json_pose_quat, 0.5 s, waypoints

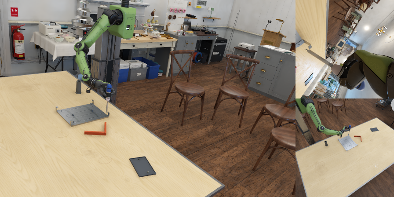R 486 -507 937, 87 -48 -9, 48 88 -1, 25, tips 16 29 123, 23 69 125, 6 69 125, -10 43 56. Base. Camera 1656 -1620 1657, -55 73 -40, 75 65 15
{"arm": {"position": [0.486, -0.507, 0.937], "rotation": [0.654, 0.180, 0.715, -0.170], "gripper": 0.025, "thumb": [0.016, 0.029, 0.123], "index": [0.023, 0.069, 0.125], "middle": [0.006, 0.069, 0.125], "ring": [-0.010, 0.043, 0.056]}, "base": [0.000, 0.000, 0.000]}

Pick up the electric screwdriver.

{"arm": {"position": [0.485, -0.513, 0.959], "rotation": [0.654, 0.162, 0.722, -0.155], "gripper": 0.010, "thumb": [0.018, 0.053, 0.114], "index": [0.021, 0.056, 0.121], "middle": [0.006, 0.056, 0.120], "ring": [-0.010, 0.042, 0.056]}}
